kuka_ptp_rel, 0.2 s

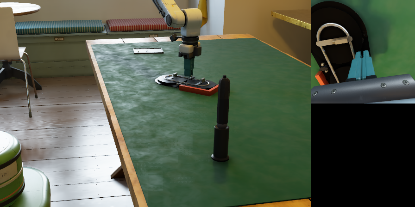R joints -31 84 120 102 102 63 148, 829 -91 32, -1 1 -100, 69 72 0, 5. Torso joints 432. Base. Camera 336 -1912 578, 18 92 -34, 98 -19 0

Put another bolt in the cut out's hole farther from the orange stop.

PTP_REL {A1 0.06, A2 -0.36, A3 0.34, A4 -0.29, A5 0.34, A6 -0.29, A7 0.00}
GRIP(4.5)
